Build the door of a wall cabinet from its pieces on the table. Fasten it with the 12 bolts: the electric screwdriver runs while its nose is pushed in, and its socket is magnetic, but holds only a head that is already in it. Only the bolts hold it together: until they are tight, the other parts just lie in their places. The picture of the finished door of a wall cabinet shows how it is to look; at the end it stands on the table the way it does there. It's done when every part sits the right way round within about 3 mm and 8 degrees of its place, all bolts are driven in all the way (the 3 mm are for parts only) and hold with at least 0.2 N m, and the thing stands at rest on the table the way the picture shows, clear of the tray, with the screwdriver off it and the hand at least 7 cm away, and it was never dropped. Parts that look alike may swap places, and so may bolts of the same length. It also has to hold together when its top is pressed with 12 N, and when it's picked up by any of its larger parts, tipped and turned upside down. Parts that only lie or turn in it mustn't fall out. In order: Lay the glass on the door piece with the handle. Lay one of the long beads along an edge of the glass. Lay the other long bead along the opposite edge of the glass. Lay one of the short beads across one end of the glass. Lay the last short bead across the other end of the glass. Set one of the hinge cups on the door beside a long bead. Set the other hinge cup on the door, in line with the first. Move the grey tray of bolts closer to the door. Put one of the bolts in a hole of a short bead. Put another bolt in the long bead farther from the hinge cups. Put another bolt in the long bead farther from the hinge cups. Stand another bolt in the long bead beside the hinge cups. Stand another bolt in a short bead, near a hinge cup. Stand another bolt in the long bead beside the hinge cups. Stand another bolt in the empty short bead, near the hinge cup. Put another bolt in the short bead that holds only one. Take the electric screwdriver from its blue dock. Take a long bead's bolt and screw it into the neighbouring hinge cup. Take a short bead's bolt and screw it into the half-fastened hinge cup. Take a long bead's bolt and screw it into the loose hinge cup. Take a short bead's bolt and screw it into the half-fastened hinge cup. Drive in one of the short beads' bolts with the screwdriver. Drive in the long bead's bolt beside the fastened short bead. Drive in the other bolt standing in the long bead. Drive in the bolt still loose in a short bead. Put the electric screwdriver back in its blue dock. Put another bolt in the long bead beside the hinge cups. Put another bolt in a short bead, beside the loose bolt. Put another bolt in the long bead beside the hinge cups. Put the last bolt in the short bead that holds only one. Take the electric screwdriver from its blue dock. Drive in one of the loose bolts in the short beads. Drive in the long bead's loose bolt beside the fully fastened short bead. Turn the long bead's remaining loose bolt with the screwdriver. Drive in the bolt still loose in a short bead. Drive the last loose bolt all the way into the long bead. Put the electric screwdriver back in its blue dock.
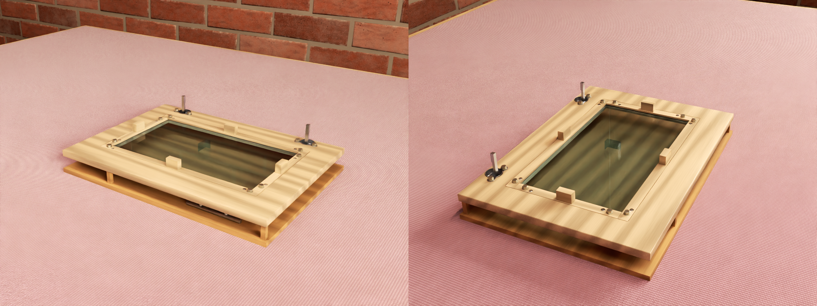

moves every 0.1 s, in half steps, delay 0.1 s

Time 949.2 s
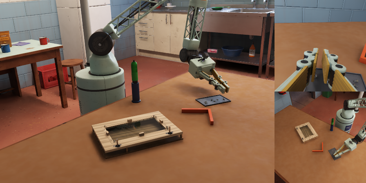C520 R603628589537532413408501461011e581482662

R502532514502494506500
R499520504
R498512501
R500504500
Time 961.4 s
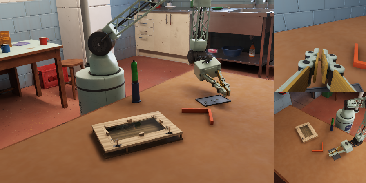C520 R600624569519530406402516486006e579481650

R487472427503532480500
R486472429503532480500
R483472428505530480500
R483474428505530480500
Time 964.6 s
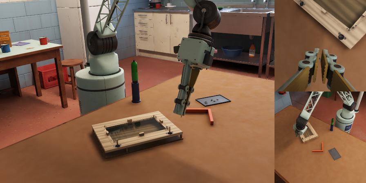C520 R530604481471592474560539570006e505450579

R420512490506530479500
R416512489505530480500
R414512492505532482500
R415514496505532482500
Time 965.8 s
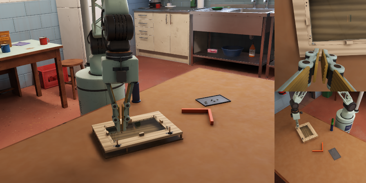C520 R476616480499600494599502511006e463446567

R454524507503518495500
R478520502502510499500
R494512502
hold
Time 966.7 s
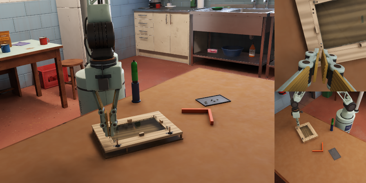C520 R469620481501600496600499502006e459448564

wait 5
R501500504
R501502512
R500506521
R500510529
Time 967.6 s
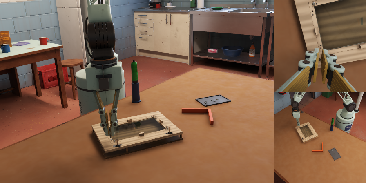C520 R470621483501600496600499502006e459448565

R502514527
R501520516
R499522504
R498520501
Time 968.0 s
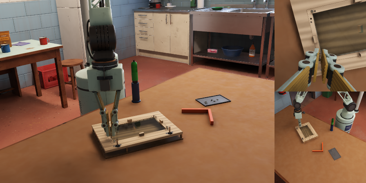C520 R470624487501600495600499502006e460447565

R500512500
R500510500
R500506500
R499506498
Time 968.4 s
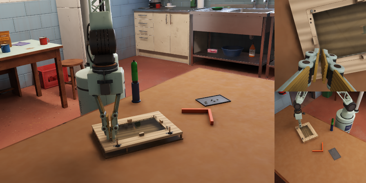C520 R469627487501600496600499502006e460449563

hold
hold
hold
hold
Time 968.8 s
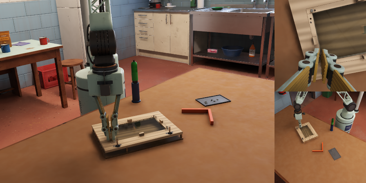C520 R469628487501600496600499502006e460449563

hold
hold
hold
hold
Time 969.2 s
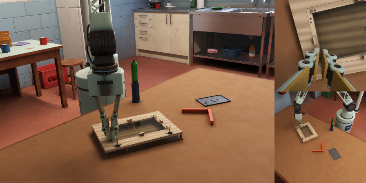C520 R469628487501600496600499502006e460449563

R500502500500500500505
hold
hold
hold
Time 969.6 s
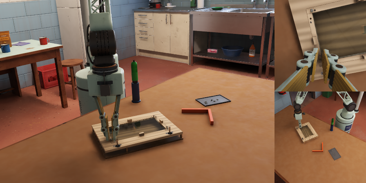C520 R469628487501600496600499502011e460449563

hold
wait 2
R500498500
R502492499
R500482500
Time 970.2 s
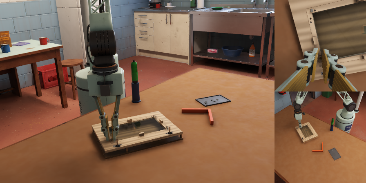C520 R469628487501600496600499502011e460449563

R500472500
R500466492
R502468477
R501478466
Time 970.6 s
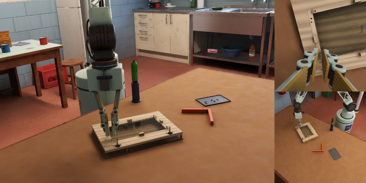C520 R470622487501600496600499502011e459447566

R500486465
R499492475
R499498490
hold
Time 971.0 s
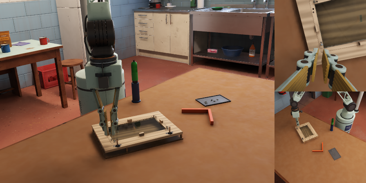C520 R470618480501600497600499502011e459448564

hold
hold
hold
hold
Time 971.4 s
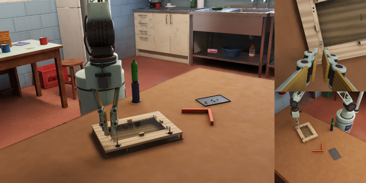C520 R470618480501600496600499502011e459448564

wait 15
R503496503
R509490508502500501500
R525488520507500502500
R544492535511498503500
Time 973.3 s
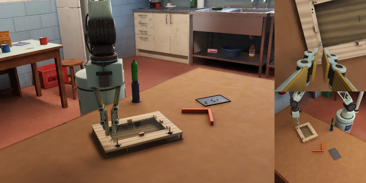C520 R472617482500600498600500502011e460447566

R560498549516496504500
R571504558520496505500
R579508564524496505500
R580510566524496503500
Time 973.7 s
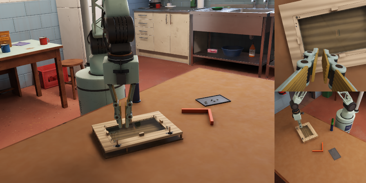C520 R487617494496599511600503505011e471448566

R579510564524496503500
R577510565526496503500
R579510564526496503500
R577510565525496501500
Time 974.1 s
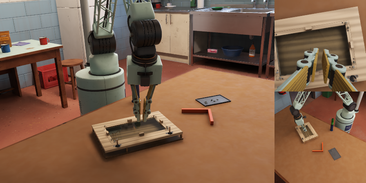C520 R503619508492596526599506509011e483453564

R581508564525498501500
R584510565525498501500
R587510564525498501500
R585510563525498501500
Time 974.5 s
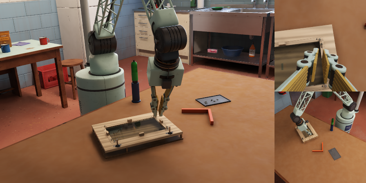C520 R519621520489592539599507512011e492457563

R580512560525498499500
R573512558525498499500
R571512558523498500500
R574512560525498501500
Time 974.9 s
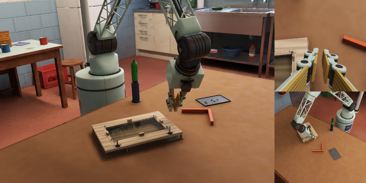C520 R535623532486584552598507516011e505465561

R577508563525498501500
R582508566525500499500
R582506568525500499500
R580508566525500501500
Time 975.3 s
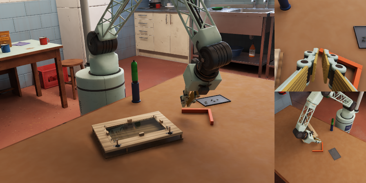C520 R555625548482573566598506520011e522477560

R579510564525500501500
R579512564525500499500
R577512565527500498500
R577506565527502498500
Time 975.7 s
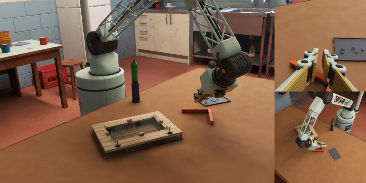C520 R569626560480563575597505523011e533486560

R579504564525502499500
R579502564525502501500
R579504562525502501500
R576508559525502499500
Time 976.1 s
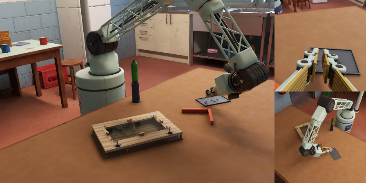C520 R586627573478550584597502525011e546498562

R560516547520502498500
R542526529515504500500
R520526513510506499500
R507522504
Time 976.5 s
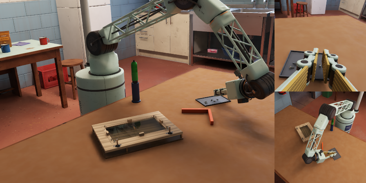C520 R598631582477539589597500525011e557513564

R501512502
R500506500
hold
hold
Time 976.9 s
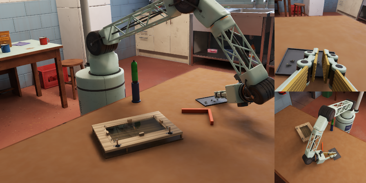C520 R598633582478538590597499524011e557514563

hold
hold
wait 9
R500504500
R500508500
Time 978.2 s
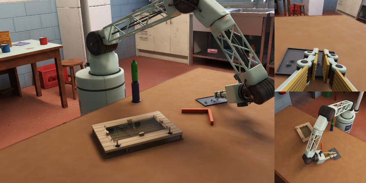C520 R598633582479538590597499523011e557514563

R500512500
R498512501
R498510501
R498506501
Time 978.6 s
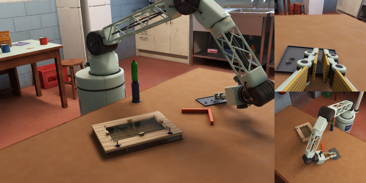C520 R598636582479538590597499523011e557516562

R500506500
hold
hold
R502502499
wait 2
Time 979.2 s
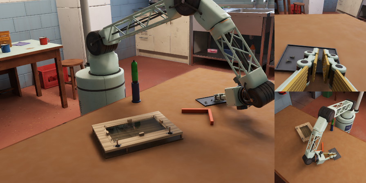C520 R598636582479538590597499523011e557517562

R500502500
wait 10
R500500500
hold
hold
hold
R500500500500500500495
R500500500500500500495
R500500500500500500495
hold
hold
